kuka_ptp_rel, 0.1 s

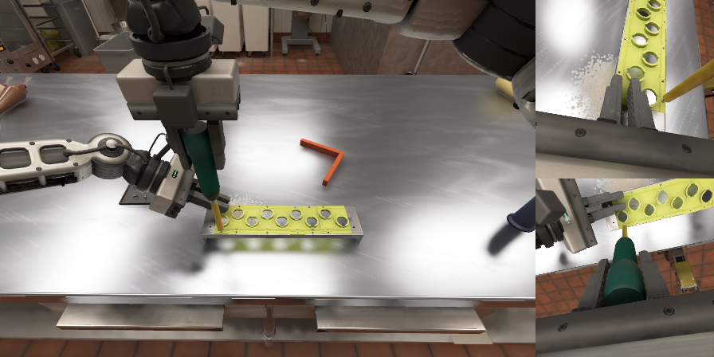R joints 108 -1 -86 85 -73 95 -93, 368 88 226, 1 0 -100, 0 -100 0, 34. L joints 82 55 -104 103 -42 39 -76, 423 91 63, 0 -82 -58, -100 0 0, 9. Torso joints 319. Base. Head 0 45. Camera 121 0 434, 71 0 -71, 0 -100 0

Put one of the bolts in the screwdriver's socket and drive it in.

R: PTP_REL {A1 -0.07, A2 0.00, A3 -0.06, A4 -0.12, A5 -0.08, A6 -0.03, A7 -0.13}
R: GRIP(24.6)
L: GRIP(9.4)
